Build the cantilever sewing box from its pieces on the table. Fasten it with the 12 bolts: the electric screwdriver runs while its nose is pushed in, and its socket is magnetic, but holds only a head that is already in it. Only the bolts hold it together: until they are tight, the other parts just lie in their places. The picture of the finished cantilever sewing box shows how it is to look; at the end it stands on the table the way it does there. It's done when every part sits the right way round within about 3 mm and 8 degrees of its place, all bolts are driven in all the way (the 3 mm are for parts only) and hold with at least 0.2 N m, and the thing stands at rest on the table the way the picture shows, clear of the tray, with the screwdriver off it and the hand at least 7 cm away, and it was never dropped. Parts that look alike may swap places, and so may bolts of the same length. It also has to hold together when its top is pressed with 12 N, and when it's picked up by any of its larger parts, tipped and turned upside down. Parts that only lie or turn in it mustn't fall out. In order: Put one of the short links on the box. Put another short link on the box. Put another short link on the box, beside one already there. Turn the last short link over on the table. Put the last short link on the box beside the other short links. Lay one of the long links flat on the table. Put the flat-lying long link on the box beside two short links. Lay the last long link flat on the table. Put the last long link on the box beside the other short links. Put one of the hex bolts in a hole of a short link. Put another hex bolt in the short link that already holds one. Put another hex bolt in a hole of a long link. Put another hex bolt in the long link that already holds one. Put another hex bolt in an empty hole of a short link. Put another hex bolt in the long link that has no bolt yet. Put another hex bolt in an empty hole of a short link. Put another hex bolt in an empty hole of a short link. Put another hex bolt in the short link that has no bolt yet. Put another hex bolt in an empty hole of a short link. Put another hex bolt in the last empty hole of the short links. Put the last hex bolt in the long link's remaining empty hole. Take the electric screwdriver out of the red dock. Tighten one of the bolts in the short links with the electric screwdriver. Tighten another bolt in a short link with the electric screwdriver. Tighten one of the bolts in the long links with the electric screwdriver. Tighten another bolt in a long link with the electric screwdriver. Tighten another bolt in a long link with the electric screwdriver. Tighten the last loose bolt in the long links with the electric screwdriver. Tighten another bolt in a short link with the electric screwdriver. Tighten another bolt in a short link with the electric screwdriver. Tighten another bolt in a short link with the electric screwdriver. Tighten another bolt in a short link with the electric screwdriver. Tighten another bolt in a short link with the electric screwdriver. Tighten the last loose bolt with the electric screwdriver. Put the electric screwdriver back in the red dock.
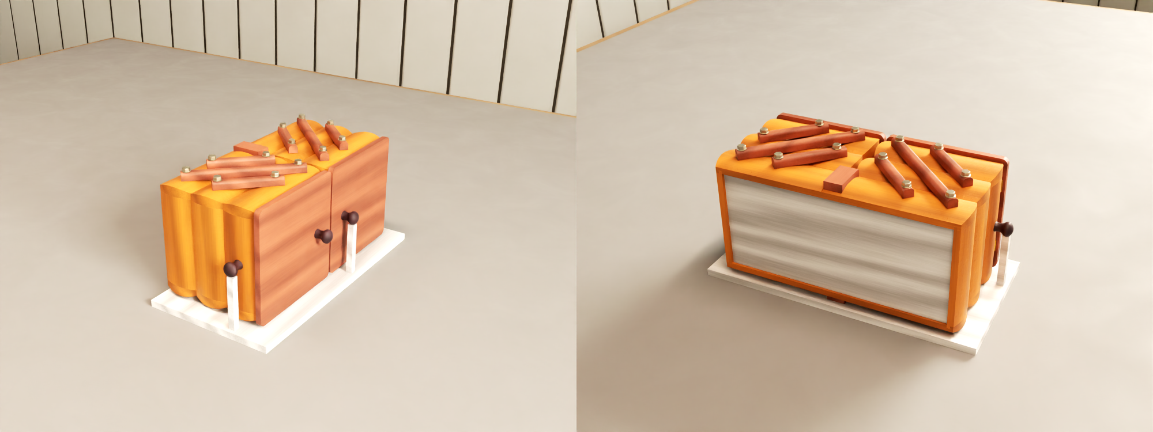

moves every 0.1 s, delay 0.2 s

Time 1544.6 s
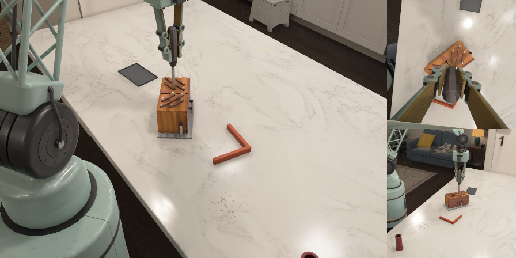C540 R482643514504600498574498567028e452466449

hold
hold
hold
hold
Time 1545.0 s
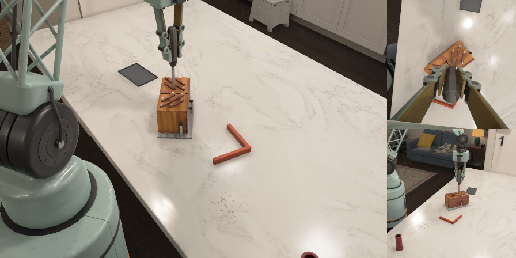C540 R482643514504600498574498567028e452466449

hold
hold
hold
hold
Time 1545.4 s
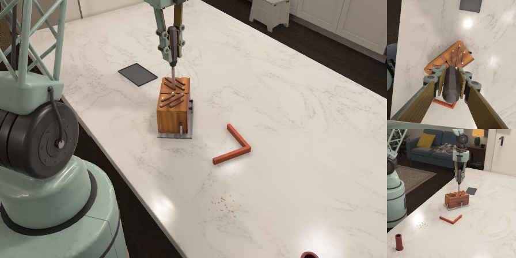C540 R482643514504600498574498567028e452466449

hold
hold
hold
hold
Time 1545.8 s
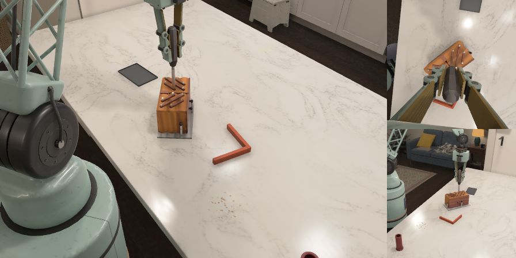C540 R482643514504600498574498567028e452466449

hold
hold
hold
hold
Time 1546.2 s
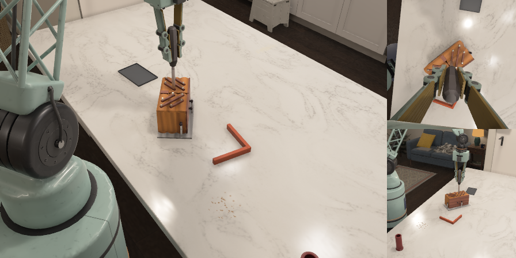C540 R482643514504600498574498567028e452466449

hold
hold
hold
hold
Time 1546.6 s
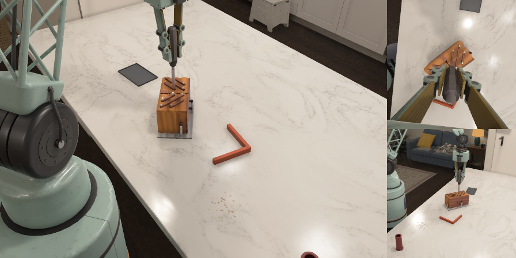C540 R482643514504600498574498567028e452466449

hold
hold
hold
hold
